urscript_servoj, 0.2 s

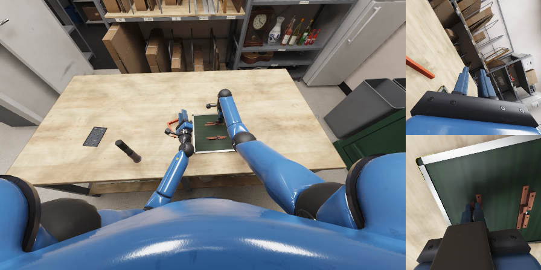R joints -6 41 49 0 -90 95, 664 -157 35, 0 0 -100, -100 -2 0, 9. L joints -28 -3 104 -77 -34 -53, 599 83 200, 99 10 2, 5 -61 79, 24. Torso joints 636. Base. Camera 98 -4 786, 52 -3 -86, -6 -100 0
servoj([-0.1008, 0.7241, 0.8573, -0.0004, -1.5791, 1.6540]) # right
rq_move(231) # right
servoj([-0.4801, -0.0594, 1.8091, -1.3459, -0.6001, -0.9337]) # left
rq_move(190) # left
set_torso([0.636])
set_base([0.000, 0.000, 0.0000])

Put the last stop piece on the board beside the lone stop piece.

servoj([-0.1036, 0.7109, 0.8673, -0.0003, -1.5762, 1.6569]) # right
rq_move(255) # right
set_base([0.000, 0.000, 0.0003])
